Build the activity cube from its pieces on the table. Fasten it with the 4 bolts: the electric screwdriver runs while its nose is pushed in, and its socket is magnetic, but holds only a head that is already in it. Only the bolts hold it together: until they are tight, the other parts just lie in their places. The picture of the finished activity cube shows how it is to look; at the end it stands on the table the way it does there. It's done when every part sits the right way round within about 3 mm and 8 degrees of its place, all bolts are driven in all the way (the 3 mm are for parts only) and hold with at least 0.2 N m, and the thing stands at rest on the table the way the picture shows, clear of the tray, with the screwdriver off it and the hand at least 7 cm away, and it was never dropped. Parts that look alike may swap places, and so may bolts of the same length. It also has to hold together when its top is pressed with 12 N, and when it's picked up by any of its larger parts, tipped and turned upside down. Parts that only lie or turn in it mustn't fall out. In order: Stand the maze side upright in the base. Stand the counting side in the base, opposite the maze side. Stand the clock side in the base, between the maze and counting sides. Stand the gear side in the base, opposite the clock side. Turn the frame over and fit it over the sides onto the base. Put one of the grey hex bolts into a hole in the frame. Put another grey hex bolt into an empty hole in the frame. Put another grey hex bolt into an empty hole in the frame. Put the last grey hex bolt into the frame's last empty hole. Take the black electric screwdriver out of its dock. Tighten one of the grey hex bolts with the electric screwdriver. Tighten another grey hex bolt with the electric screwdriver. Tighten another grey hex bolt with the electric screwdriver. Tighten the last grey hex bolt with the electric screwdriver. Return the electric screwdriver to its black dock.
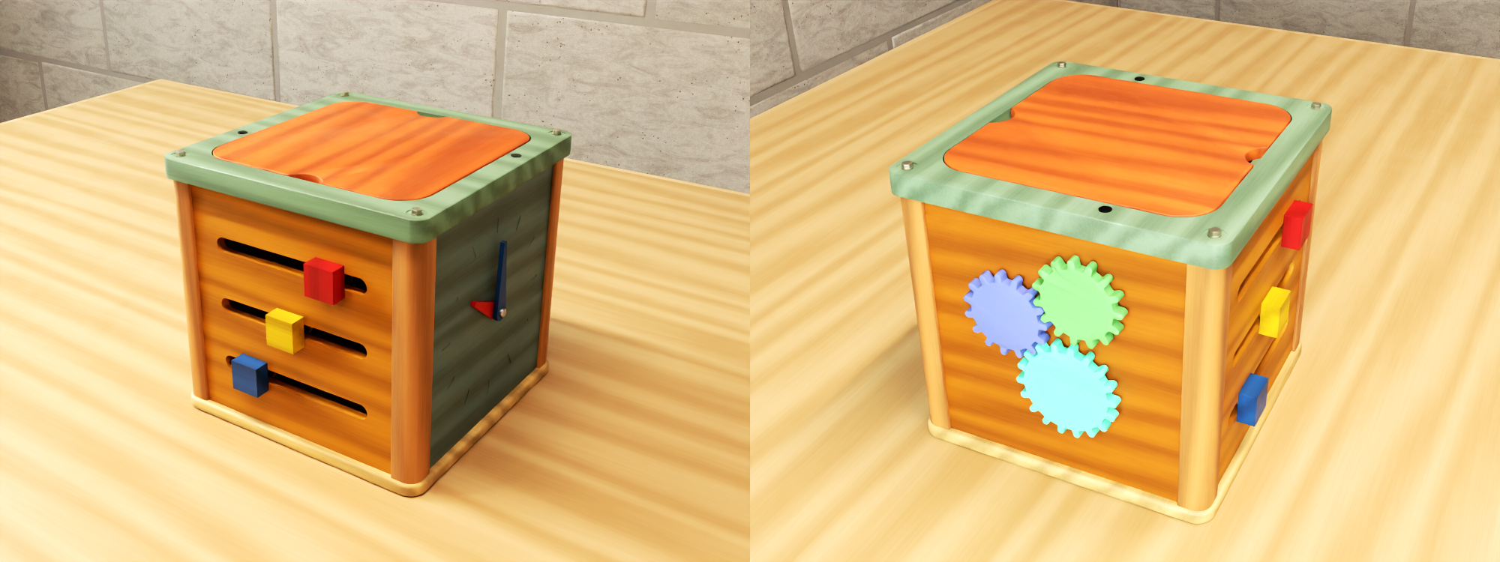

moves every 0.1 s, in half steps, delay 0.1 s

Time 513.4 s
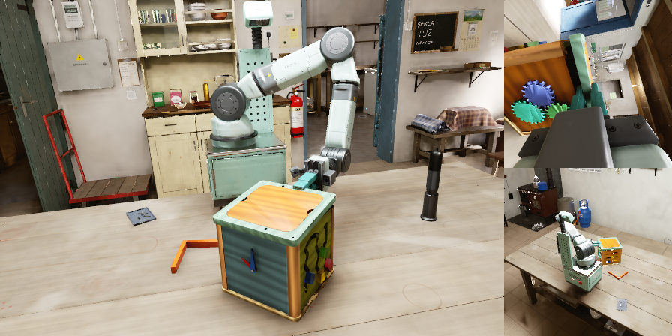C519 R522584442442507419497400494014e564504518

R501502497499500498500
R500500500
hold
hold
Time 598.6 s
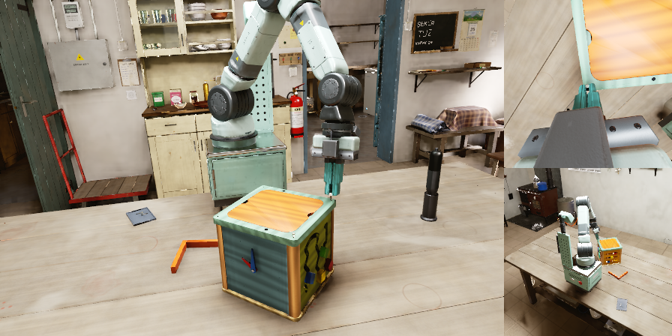C519 R541582432490598481414502552006e521466495

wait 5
R497500499
hold
R497500497
R498502496
hold
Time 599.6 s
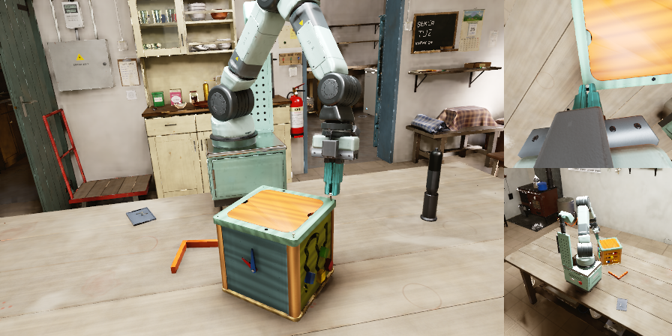C519 R541582432491598481414502552006e520466495

R498502494
R496504495495500504500
R497504497486500508500
R497504499477500513500
R500500500507500497500
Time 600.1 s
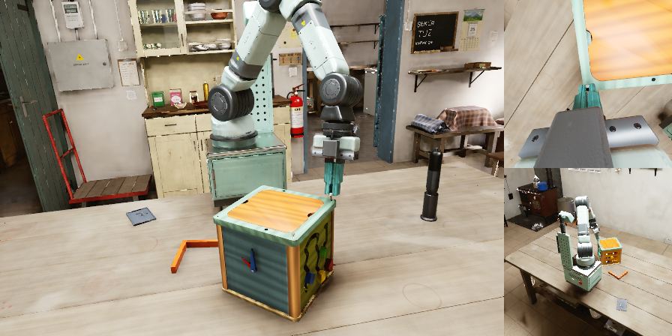C519 R541582432488597477414502552006e522466496

hold
hold
R501500502
hold
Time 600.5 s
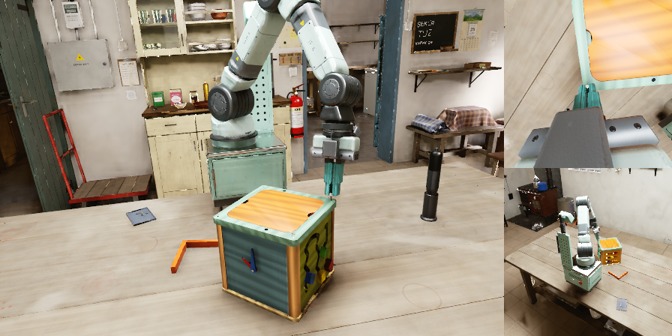C519 R541582432490597480414501552006e521466495

hold
R500496500
R500488500
R500480500
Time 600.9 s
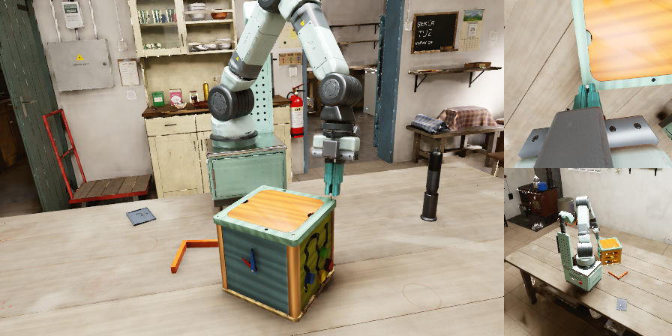C519 R541582432490597480414501552006e521466495

R500476500
R499480498
R499488498
hold
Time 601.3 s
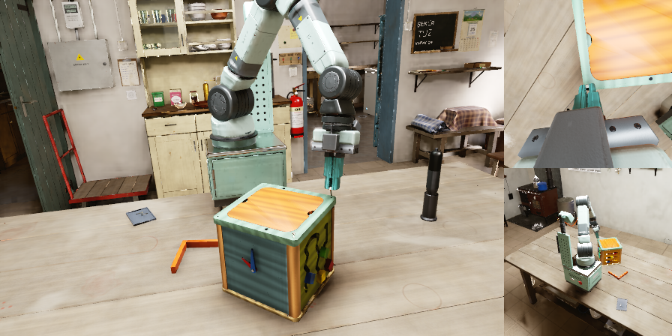C519 R541578432490598480414501552006e519465496

hold
R500500500
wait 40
R501502502
R503506501499500503500
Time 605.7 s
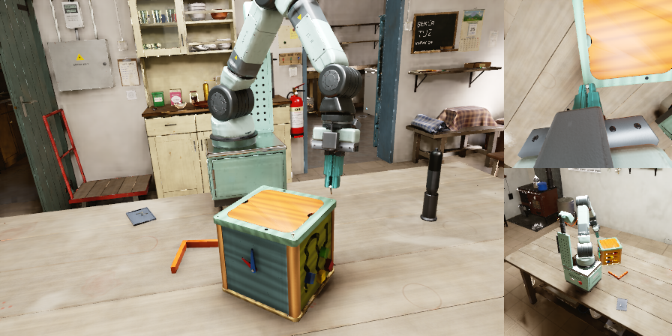C519 R541577432490598481414501552006e519464496

R503508503497498503500
R503510503497498503500
R501510502
R501510502
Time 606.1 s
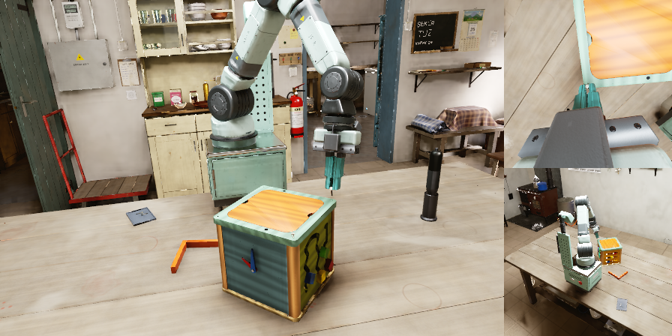C519 R541579432488597479414500551006e521465497

R500510500
R500508500
R500506500
R500504500
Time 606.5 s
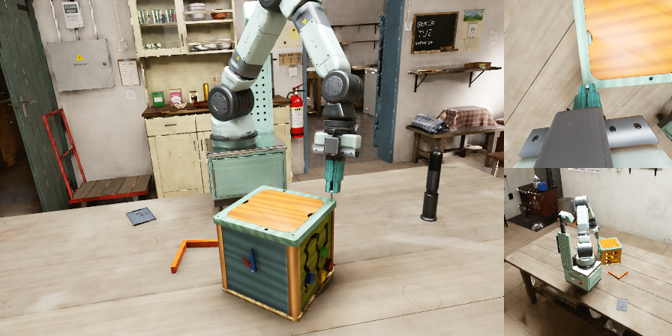C519 R541581432488597479414500551006e522466496

R499504498
R499504498
R500500500
hold
